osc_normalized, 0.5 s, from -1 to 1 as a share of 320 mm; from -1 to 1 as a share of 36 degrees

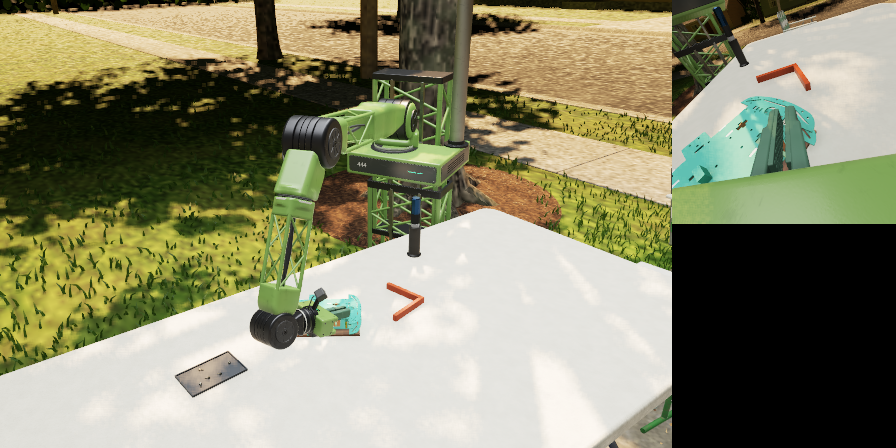R 768 200 824, -92 33 -23, 34 94 -1, 6. Base. Camera 1859 820 1641, -78 -47 -41, -50 86 -2

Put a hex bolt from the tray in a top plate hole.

[0.000, -0.001, -0.011, 0.000, 0.000, 0.000, 1.00, 0.000, 0.000, 0.000]
